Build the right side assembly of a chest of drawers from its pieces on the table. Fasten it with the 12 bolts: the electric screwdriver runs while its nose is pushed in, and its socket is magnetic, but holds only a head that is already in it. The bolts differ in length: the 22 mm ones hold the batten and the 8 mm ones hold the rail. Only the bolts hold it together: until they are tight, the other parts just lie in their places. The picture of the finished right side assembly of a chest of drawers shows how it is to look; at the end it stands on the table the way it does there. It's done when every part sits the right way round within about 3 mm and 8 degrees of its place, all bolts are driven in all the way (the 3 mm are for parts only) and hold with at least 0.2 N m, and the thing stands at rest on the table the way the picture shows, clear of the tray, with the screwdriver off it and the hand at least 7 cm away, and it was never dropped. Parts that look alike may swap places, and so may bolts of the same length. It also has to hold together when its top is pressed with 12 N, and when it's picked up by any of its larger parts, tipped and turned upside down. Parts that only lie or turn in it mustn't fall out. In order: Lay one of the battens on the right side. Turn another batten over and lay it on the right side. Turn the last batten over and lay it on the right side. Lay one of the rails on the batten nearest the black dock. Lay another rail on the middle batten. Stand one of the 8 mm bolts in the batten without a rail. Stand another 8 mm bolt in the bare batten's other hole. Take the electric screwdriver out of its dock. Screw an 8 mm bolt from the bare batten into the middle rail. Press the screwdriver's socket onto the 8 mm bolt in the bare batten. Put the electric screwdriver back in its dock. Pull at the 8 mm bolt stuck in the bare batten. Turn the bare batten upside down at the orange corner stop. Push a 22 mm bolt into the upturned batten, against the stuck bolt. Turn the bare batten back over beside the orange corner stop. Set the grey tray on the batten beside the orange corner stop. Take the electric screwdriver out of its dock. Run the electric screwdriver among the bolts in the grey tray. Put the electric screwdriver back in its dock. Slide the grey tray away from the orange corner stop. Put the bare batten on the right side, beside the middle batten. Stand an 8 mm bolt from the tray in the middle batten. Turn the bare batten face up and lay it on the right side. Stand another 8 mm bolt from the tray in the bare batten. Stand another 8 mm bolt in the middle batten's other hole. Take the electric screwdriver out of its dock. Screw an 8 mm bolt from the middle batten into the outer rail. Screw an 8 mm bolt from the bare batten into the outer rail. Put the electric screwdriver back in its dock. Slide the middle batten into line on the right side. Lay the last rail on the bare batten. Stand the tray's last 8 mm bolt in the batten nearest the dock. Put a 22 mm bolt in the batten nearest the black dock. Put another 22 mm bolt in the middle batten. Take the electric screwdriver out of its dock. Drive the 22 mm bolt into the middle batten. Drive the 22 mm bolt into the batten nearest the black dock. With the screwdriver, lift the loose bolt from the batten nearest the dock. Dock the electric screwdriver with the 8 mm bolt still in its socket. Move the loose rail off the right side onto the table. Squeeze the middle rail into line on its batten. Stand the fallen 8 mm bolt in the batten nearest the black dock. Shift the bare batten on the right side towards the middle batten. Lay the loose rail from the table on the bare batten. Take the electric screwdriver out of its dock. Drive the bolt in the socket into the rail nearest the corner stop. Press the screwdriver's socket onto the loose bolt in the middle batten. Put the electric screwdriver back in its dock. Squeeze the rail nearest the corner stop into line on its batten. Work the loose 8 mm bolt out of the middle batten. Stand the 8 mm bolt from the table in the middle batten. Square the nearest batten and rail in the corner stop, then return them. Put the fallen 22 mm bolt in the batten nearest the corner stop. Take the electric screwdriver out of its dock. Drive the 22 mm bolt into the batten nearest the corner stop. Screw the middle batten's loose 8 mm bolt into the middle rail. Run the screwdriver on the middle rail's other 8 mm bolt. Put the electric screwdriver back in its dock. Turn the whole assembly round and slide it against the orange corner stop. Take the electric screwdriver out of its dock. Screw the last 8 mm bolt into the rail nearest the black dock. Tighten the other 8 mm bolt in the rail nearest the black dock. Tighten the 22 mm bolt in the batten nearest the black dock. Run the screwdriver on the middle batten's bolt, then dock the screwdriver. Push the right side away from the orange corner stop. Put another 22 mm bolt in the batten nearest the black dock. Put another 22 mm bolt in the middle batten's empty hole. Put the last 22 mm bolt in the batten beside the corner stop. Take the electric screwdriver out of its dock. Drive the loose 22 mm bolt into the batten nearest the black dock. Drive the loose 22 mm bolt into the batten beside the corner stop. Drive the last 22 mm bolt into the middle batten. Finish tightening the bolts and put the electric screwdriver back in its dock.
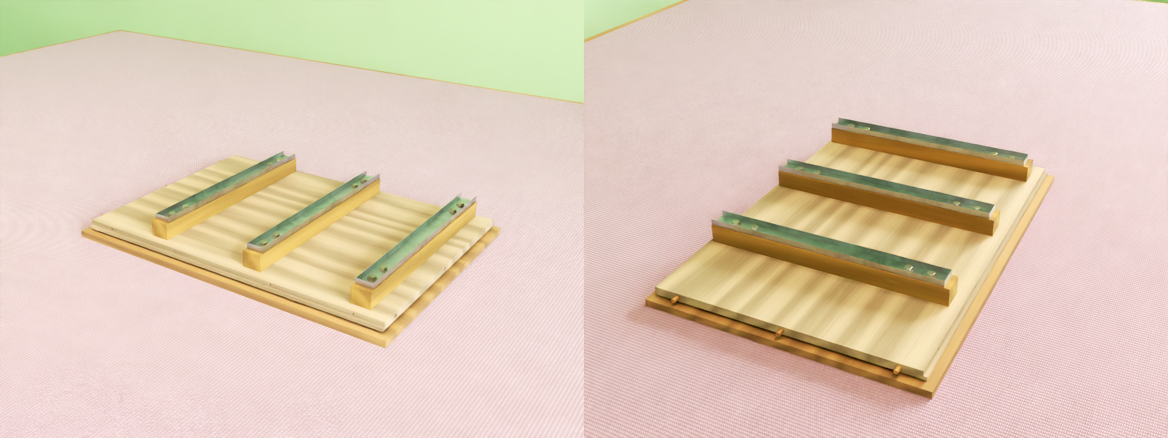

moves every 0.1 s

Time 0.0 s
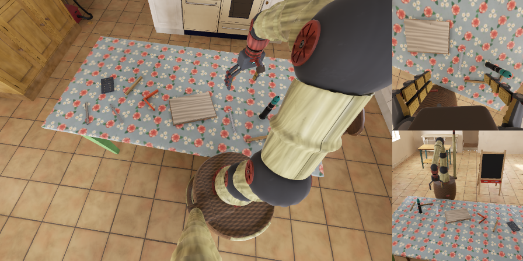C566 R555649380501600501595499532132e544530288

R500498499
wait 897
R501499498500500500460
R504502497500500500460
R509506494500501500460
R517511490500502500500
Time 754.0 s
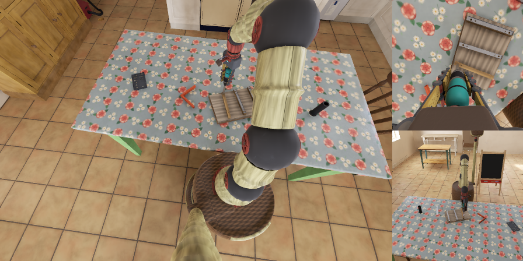C566 R545677409501600501554500416034e543548322

hold
hold
hold
hold
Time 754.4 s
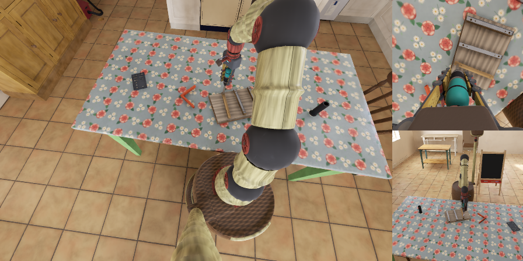C566 R545677409501600501554500416034e543548322

hold
hold
hold
hold
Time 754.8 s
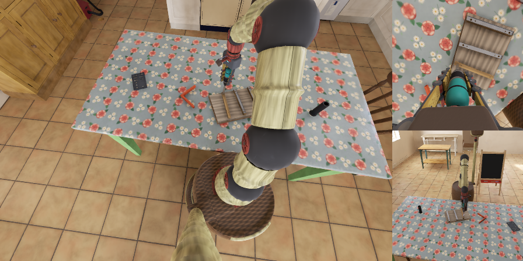C566 R545677409501600501554500416034e543548322

hold
hold
hold
hold
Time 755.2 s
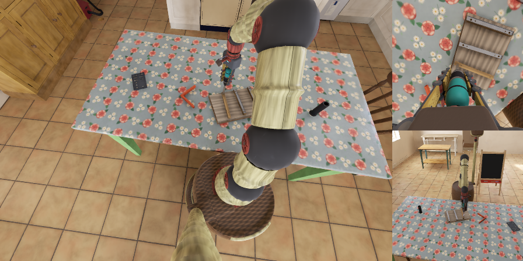C566 R545677409501600501554500416034e543548322

hold
hold
hold
hold
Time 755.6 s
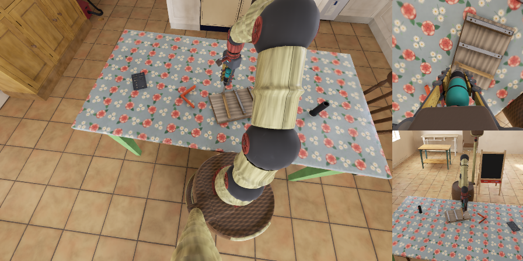C566 R545677409501600501554500416034e543548322

hold
hold
hold
hold
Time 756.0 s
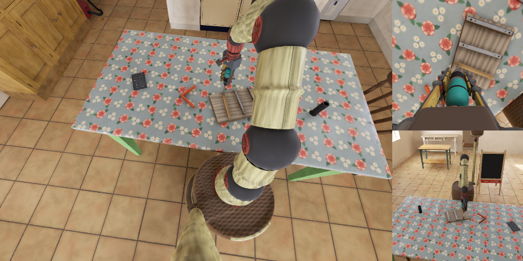C566 R545677409501600501554500416034e543548322

hold
hold
hold
hold
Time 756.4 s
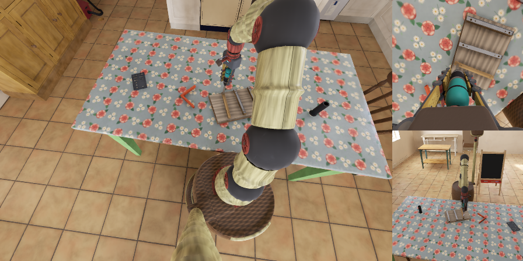C566 R545677409501600501554500416034e543548322

hold
hold
hold
hold
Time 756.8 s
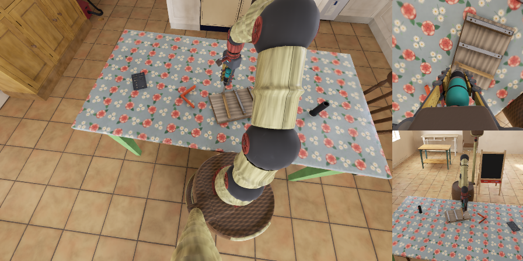C566 R545677409501600501554500416034e543548322

hold
hold
hold
hold
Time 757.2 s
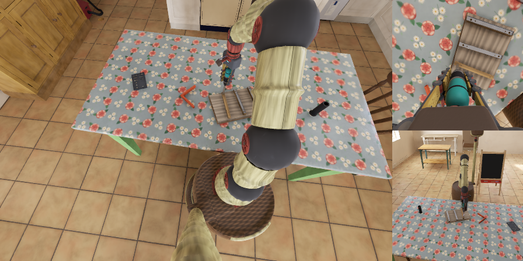C566 R545677409501600501554500416034e543548322

hold
hold
hold
hold
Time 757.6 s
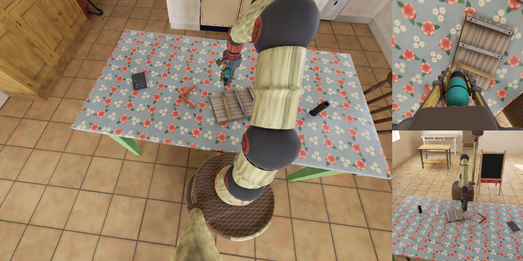C566 R545677409501600501554500416034e543548322

hold
hold
hold
hold
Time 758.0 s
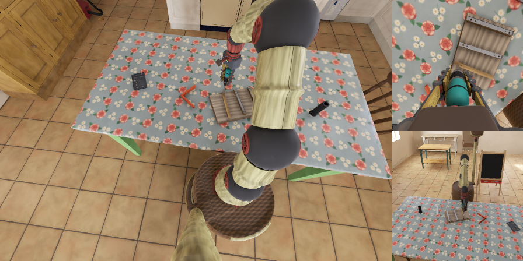C566 R545677409501600501554500416034e543548322

hold
hold
hold
R499496499
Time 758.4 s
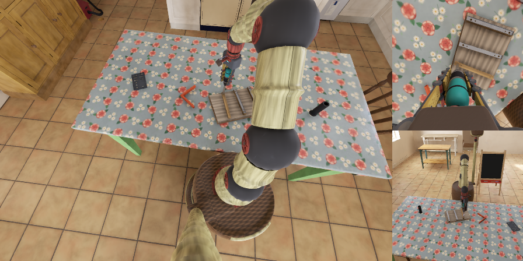C566 R545677409501600501554500416034e543548322

hold
R500495499
hold
R500495499
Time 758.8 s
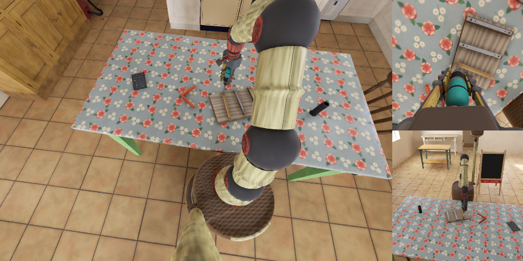C566 R545676409501600501554500416034e543547322

R500495498
hold
R500496499
hold
